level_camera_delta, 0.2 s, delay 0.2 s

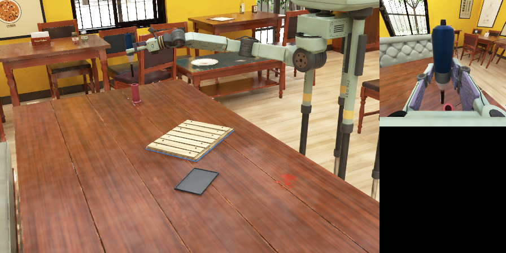R -314 406 1968, -98 19 6, 6 0 100, 37. Base. Camera 690, -2 39 92, 100 5 0

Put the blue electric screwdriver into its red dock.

R502513522500506501483
